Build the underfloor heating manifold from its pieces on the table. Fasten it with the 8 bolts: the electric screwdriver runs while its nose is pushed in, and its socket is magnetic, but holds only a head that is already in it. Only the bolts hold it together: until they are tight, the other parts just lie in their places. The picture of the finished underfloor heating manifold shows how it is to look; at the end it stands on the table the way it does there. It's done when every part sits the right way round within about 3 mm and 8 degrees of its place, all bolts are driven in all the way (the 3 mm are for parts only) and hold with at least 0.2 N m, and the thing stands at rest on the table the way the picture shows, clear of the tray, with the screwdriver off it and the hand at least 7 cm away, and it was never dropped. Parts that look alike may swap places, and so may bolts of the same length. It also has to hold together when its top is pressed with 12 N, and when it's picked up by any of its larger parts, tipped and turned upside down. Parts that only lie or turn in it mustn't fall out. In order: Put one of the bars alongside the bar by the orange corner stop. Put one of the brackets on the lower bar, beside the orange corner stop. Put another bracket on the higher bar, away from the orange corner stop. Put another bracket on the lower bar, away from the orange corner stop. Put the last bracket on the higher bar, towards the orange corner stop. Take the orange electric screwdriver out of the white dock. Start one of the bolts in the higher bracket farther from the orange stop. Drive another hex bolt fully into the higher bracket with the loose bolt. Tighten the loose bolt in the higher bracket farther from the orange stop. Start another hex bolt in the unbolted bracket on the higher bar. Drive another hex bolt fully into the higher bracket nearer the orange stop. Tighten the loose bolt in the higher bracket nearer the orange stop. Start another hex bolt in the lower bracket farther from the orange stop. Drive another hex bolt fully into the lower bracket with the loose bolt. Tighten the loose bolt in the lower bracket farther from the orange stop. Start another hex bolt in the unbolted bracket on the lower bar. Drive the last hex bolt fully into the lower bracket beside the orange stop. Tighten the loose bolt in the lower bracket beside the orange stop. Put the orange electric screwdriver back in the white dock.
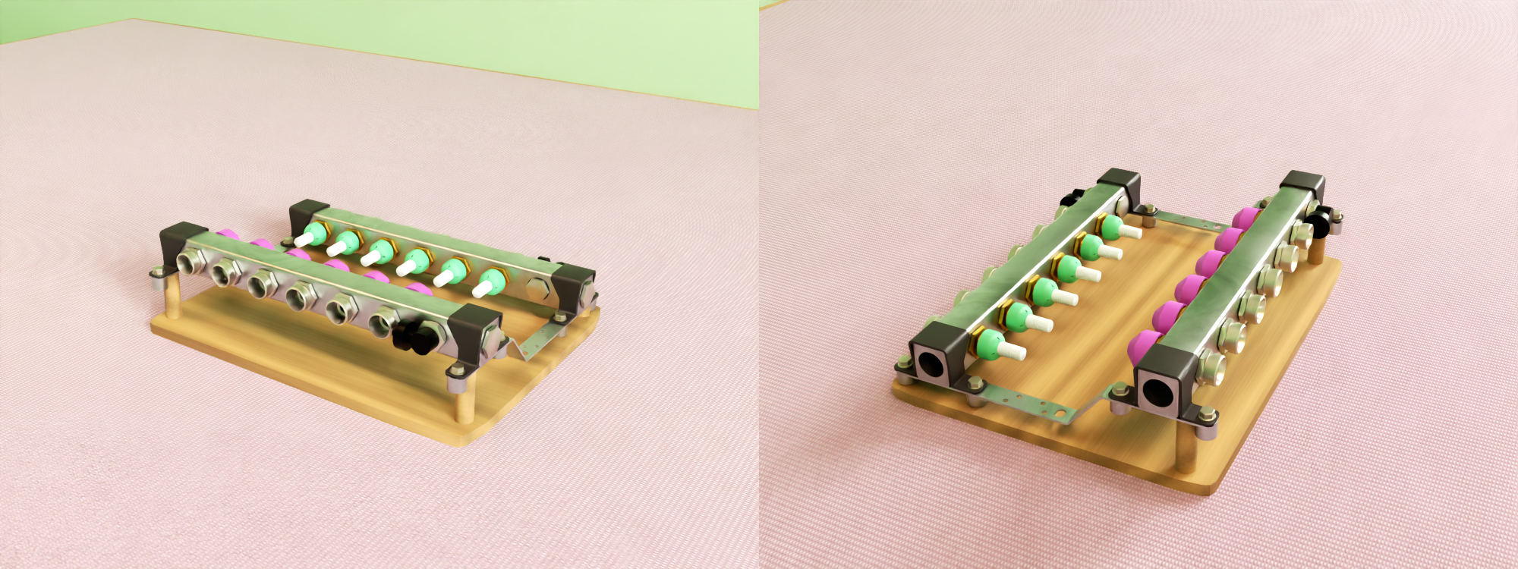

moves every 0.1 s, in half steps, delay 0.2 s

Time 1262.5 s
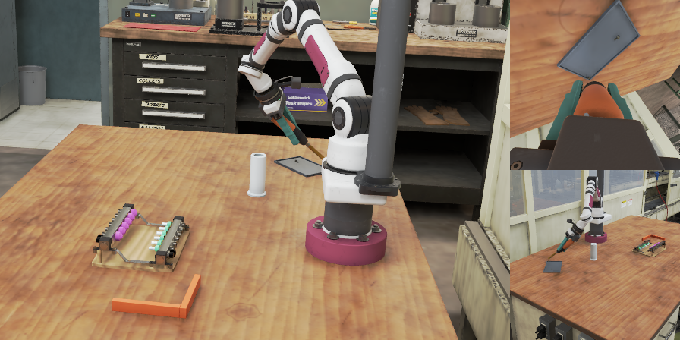C518 R534636738556577529511458590032

R497500499
R499500498500500500500
hold
R500498500
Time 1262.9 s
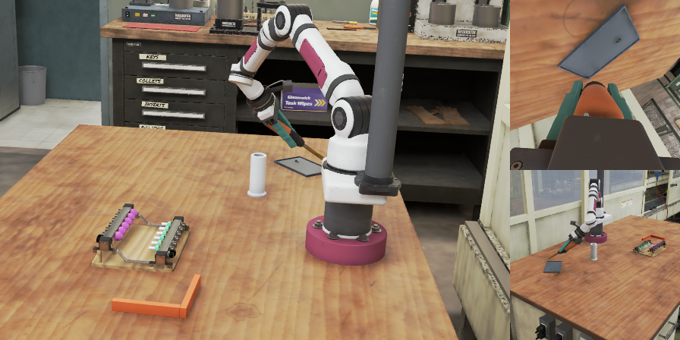C518 R533637738559575530507458590032

hold
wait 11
R499500498499500498500
R499504498501500497500
R500510496501500494500
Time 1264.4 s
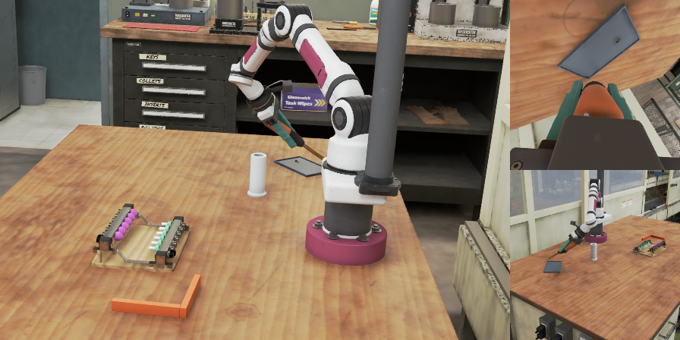C518 R533637738559575530507458590032

R499516494501500494500
R498520492502500492500
R498524492502500492500
R496524493502500492500
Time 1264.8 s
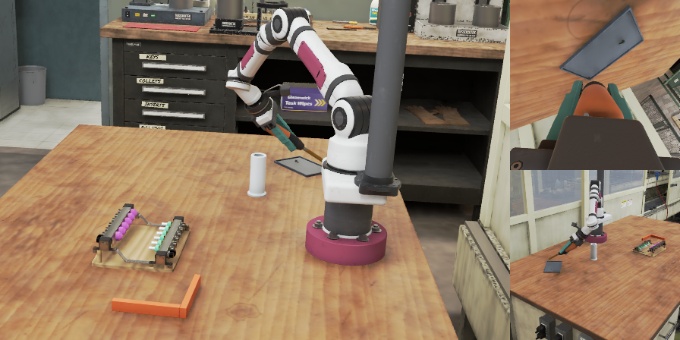C518 R533640737562572531505457590032

R496522493502500492500
R499518494502500492500
R501514497503500493500
R503510501501500494500
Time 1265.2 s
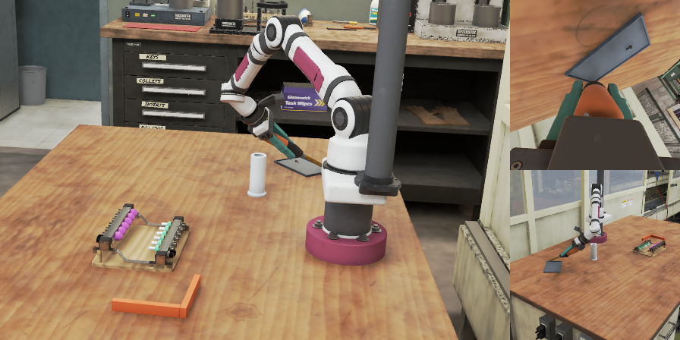C518 R532645735567568532503455589032

R503508501501500494500
R504506500497498495500
R504504500490496495500
R504504500477490493500
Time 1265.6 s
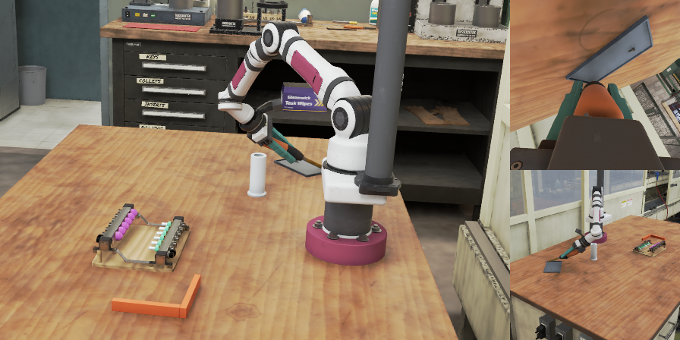C518 R533646736569564533500454589032

R503504498461482491500
R502502496448476487500
R502502496441474487500
R502502496441472487500
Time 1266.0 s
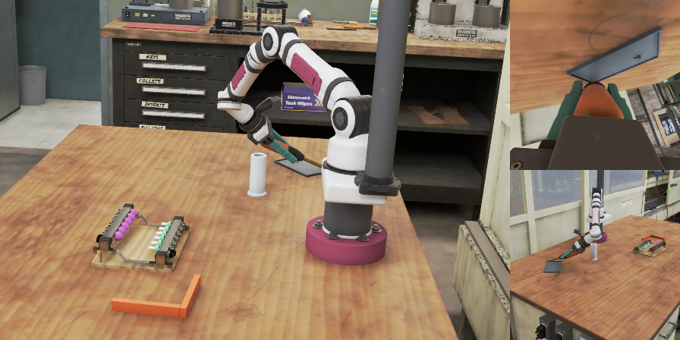C518 R533647735571566526486478596032

R504502495441472487500
R504500495441472487500
R504500495441472487500
R502500496449478489500
